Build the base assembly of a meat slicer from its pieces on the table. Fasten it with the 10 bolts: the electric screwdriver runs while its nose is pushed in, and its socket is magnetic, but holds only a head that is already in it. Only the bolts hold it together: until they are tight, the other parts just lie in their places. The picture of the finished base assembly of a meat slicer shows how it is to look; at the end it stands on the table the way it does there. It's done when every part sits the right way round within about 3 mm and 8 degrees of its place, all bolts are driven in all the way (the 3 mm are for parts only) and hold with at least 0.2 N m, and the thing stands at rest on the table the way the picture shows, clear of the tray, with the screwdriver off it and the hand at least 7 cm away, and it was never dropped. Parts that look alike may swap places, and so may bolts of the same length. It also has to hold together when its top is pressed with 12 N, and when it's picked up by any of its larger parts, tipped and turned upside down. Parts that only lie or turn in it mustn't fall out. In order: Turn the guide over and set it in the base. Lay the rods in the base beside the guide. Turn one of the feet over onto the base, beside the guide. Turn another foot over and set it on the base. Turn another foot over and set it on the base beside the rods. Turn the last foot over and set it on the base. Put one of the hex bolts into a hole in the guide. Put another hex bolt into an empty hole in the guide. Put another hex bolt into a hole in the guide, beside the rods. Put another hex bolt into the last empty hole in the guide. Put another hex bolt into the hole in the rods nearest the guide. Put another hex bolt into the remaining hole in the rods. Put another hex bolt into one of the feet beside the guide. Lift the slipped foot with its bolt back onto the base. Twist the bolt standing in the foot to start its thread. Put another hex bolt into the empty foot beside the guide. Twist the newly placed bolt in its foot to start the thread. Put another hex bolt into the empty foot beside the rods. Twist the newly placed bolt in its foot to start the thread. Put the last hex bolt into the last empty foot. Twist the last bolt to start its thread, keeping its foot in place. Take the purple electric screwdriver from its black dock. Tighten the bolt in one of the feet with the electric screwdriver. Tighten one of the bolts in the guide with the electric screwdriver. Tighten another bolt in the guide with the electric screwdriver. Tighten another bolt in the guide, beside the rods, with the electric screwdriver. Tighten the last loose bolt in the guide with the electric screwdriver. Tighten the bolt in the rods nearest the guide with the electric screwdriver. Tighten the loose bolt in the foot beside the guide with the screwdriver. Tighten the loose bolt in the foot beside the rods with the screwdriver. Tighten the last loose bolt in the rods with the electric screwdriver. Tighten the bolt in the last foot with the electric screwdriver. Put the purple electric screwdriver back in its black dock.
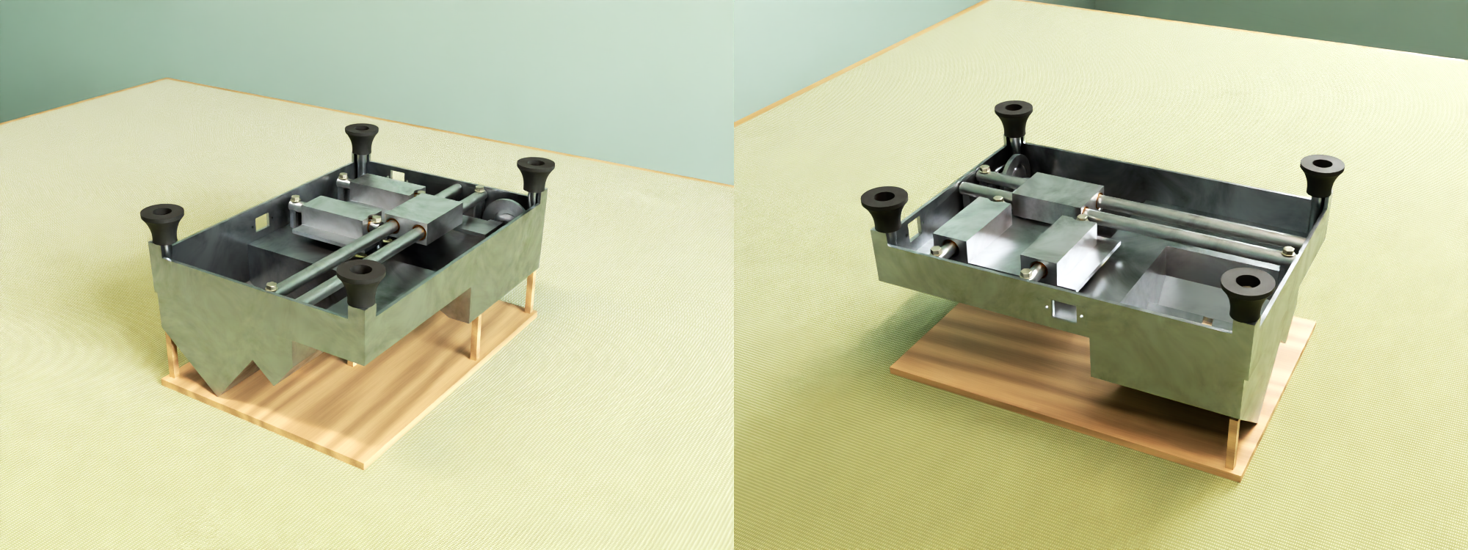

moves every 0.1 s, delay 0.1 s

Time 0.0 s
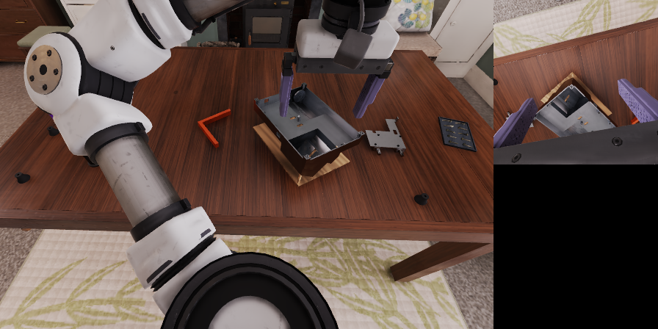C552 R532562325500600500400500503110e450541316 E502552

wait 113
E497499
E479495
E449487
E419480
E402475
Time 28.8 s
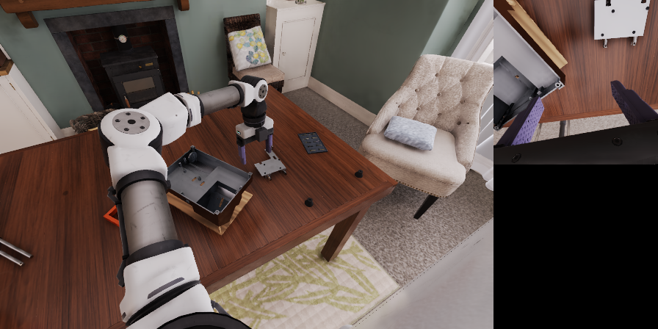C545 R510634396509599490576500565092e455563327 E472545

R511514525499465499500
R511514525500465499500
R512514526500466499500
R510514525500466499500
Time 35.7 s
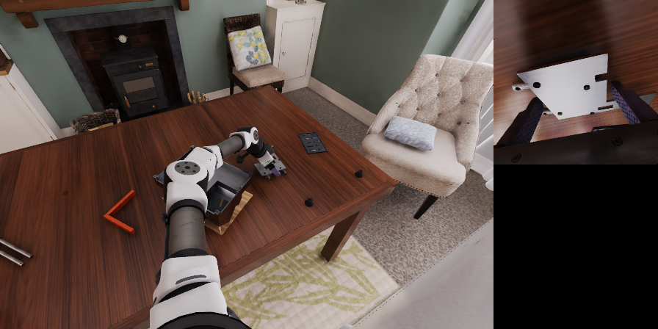C545 R528675423546586521458500591092e468596332 E472545

hold
hold
hold
hold
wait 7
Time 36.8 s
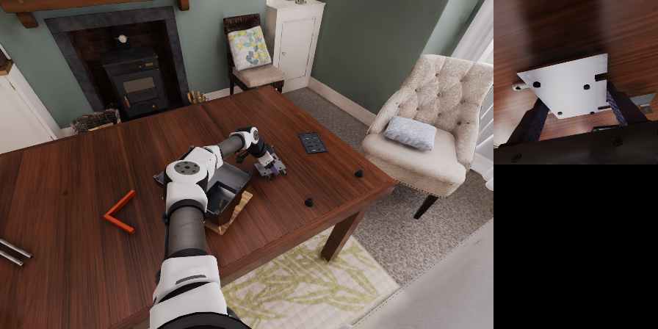C545 R528675423546586521458500591075e468596332 E472545

hold
hold
hold
hold
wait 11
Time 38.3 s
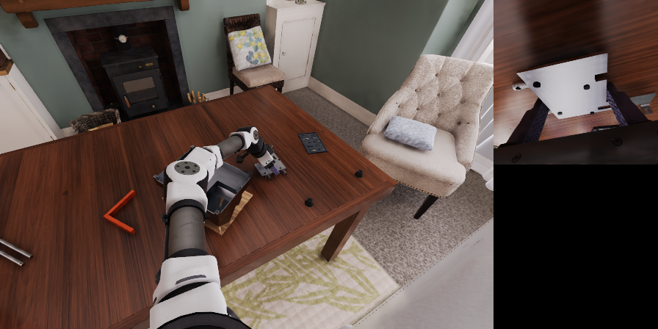C545 R528675423546586521458500591075e468596332 E472545

hold
hold
hold
hold
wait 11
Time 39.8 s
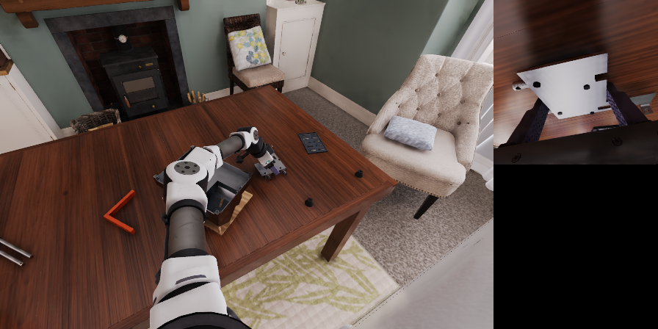C545 R528675423546586521458500591075e468596332 E472545

hold
hold
hold
hold
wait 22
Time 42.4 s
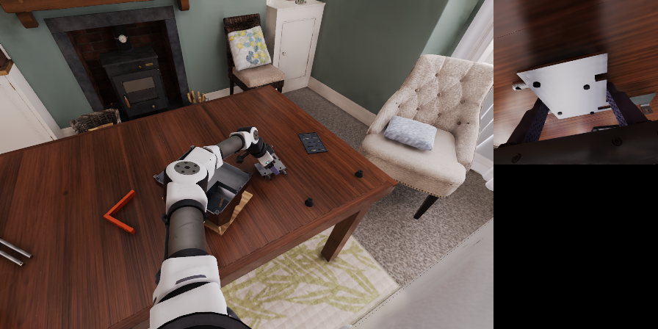C545 R528675423546586521458500591075e468596332 E472545

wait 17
R500499500
R500496500
R500490500500501501500
R497479498500503501500
R492467494500505502500
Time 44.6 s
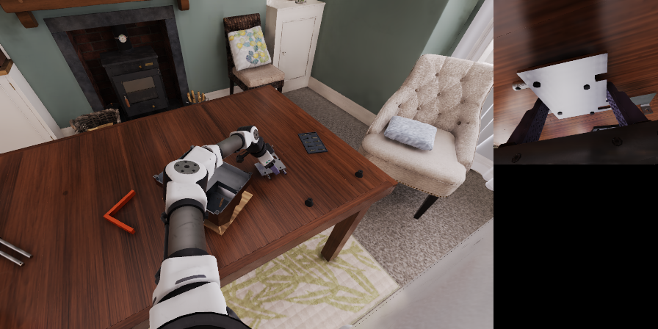C545 R528671422545587520460500591075e467593332 E472545

R486458490499509504500
R483453486499512505500
R481452484499513505500
R479452484499513506500
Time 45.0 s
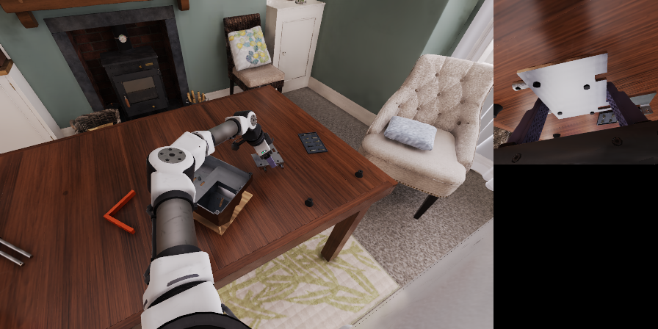C545 R522656418542590514472499596075e459581330 E472545

R479452484499514506500
R480454484499514507500
R480461484499514507500
R478471483500515507500
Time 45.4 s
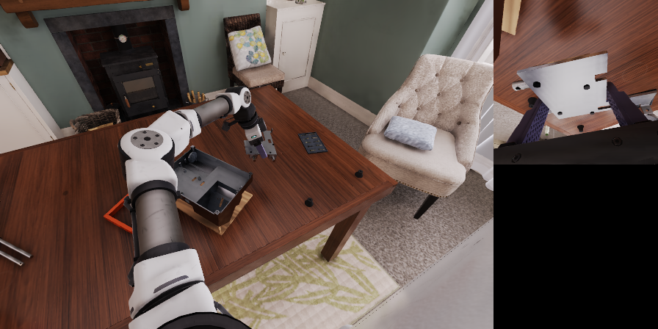C545 R513637411535594505492498600075e454569328 E472545

R476484482501516507500
R475492482501517508500
R475497482501517508500
R475498482502517507500
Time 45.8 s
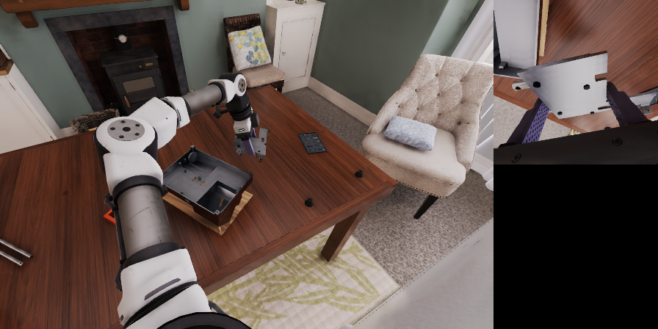C545 R503631404524597499516497599075e449563324 E472545

R473499483503516507500
R474498483503516507500
R475498483504517507500
R476499483504517507500
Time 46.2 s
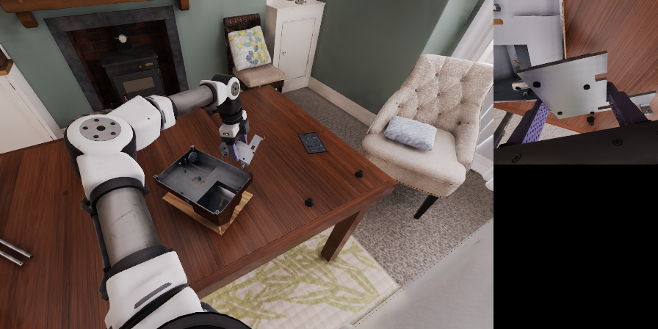C545 R492631396513599498540496592075e441559318 E472545

R476498484504517507500
R476498483505517506500
R475498483505517506500
R476497483505516506500
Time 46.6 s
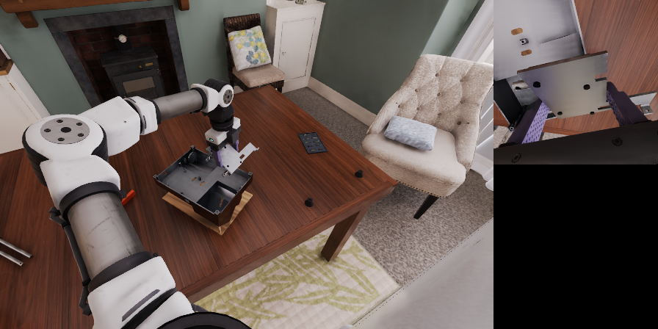C545 R482631389504600503562495578075e433555310 E472545

R478497484506516505500
R478498484506517504500
R477498484506517504500
R477498484507516504500
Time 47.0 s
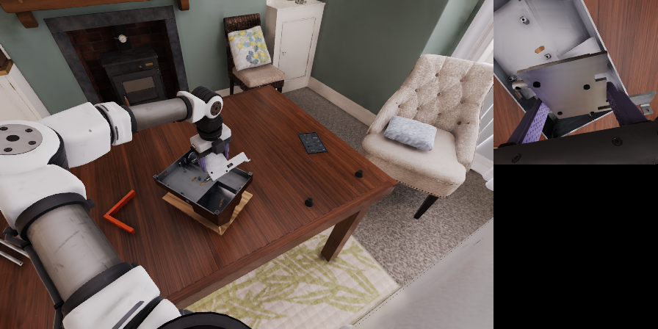C545 R472631382498599512580494559075e425551300 E472545

R477498485507516504500
R478499485507517503500e480502468
R478498485508517502500
R478498484508517502500
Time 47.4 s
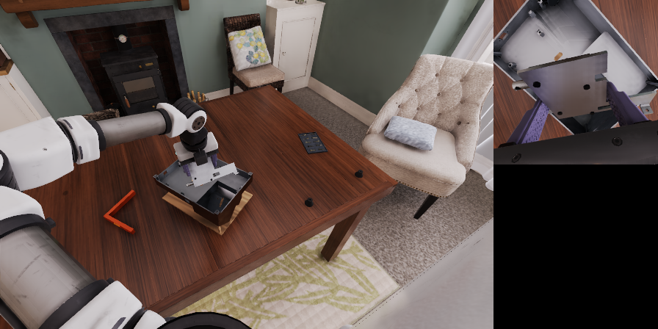C545 R462630376497597523593494537075e417551286 E472545

R478498484508517502500
R479498484508517501500
R479498484508517500500
R479498484508517500500
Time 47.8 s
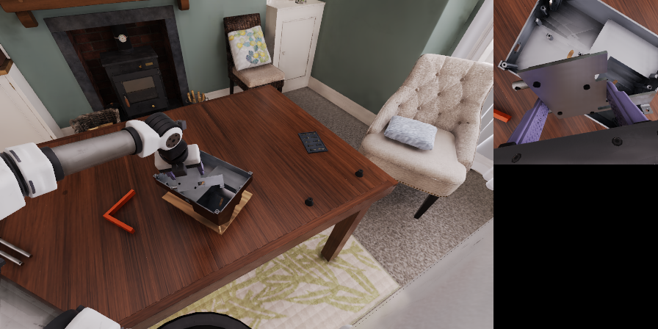C545 R453630369503594535599493511075e409553269 E472545

R479497483508516500500
R478497483508516499500
R478497483508517498500
R479499483508517498500
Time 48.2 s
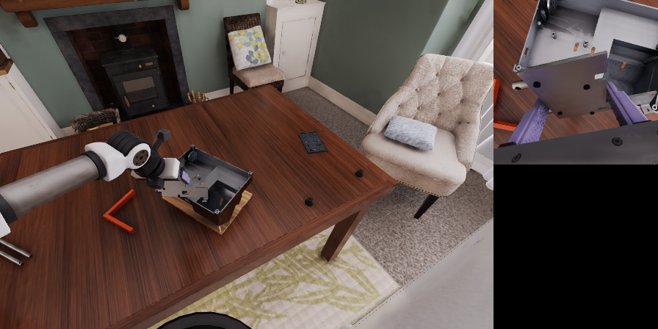C545 R444630362513589544599492486075e405560251 E472545

R479501483508517498500
R479504483507517497500
R480509482507517497500
R480513482507517496500
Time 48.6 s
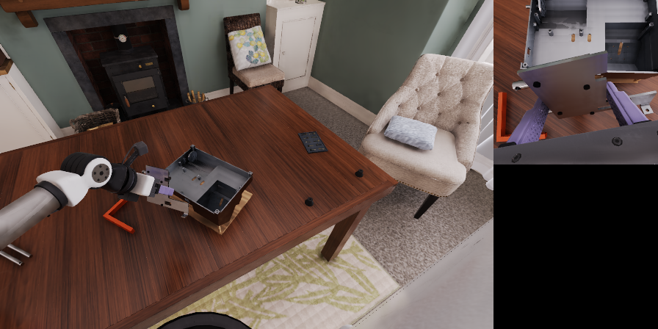C545 R435631355528583548591492460075e404574236 E472545

R480515483507518496500
R481517483507518496500
R481518483507517495500
R481518482506517495500
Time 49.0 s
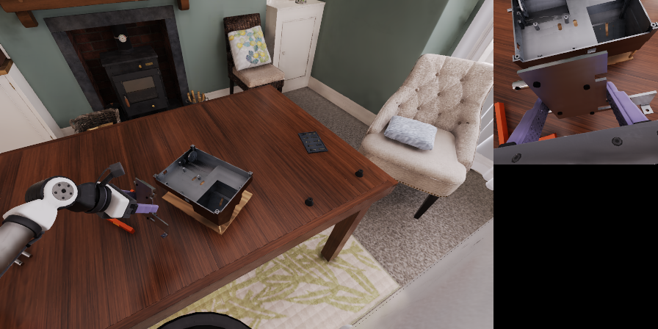C545 R427638347546576546577492437075e406592229 E472545

R480517481506517495500
R480517481505517494500
R480516481505517493500
R481515481505517494500
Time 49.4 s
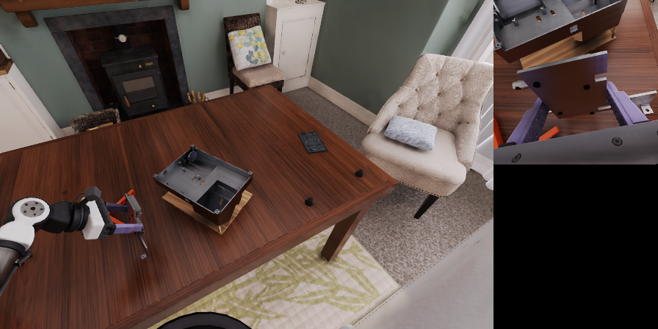C545 R418646339563567539559492419075e408603230 E472545

R481516480504517494500
R481517479503518493500
R481517479503518493500
R481517480503517493500
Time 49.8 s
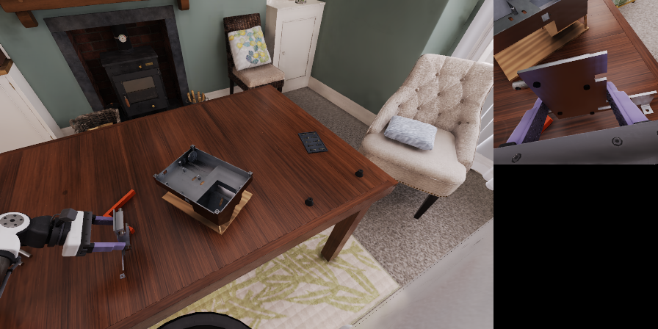C545 R410654330578558525535493407075e408608239 E472545

R483516483502514494500
R486514487501511496500
R492509493500508498500
R496505497499504499500
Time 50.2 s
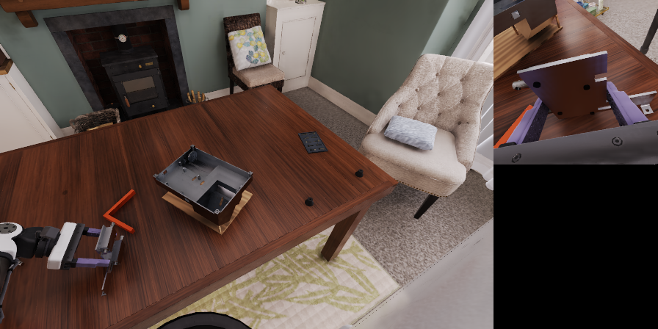C545 R403661324585551511517494402075e409609249 E472545

hold
hold
hold
R500499500500500499500
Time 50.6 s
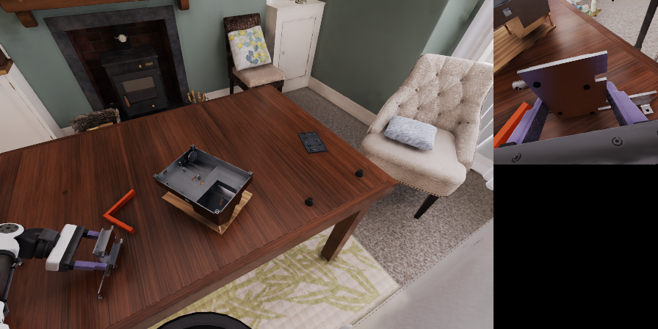C545 R403662324586551509514493401075e409609250 E472545

hold
hold
hold
hold
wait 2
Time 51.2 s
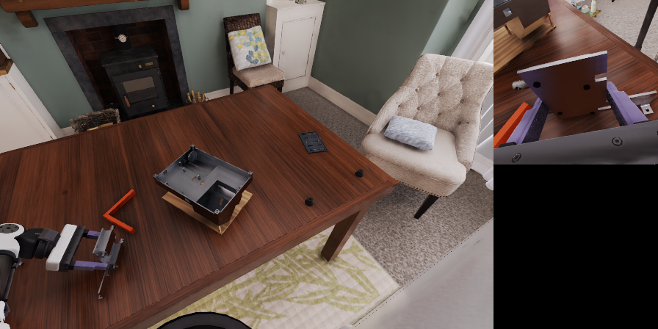C545 R403662324586550509514493401075e409610251 E472545

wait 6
R500499499
R500501499501500500500
R500503499
R499504500
R499504500500500501500
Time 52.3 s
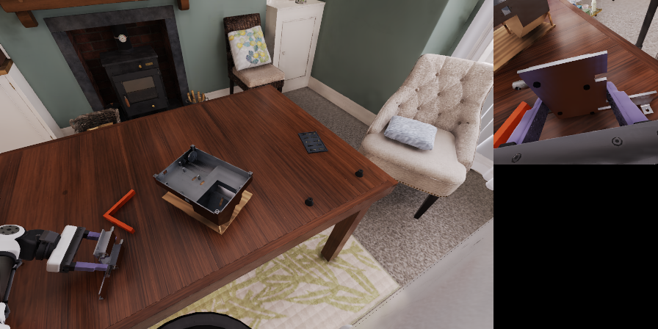C545 R403663323586551509515494401075e409610251 E472545

R500503500
R500501500
R500500500
hold
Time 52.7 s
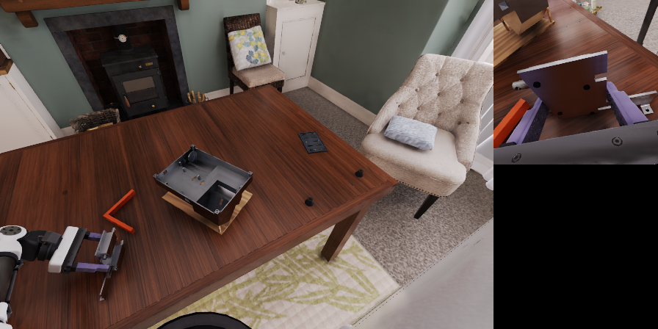C545 R403664323585552509515494401075e409611251 E472545

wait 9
R501500500500500500514
R501500500500500500509
hold
hold
hold
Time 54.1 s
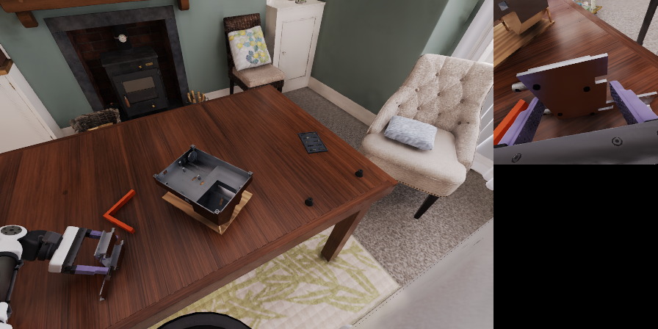C545 R403664324585552509514494401085e409611251 E472545

hold
R499500500500500500526
R498500501
R497498502
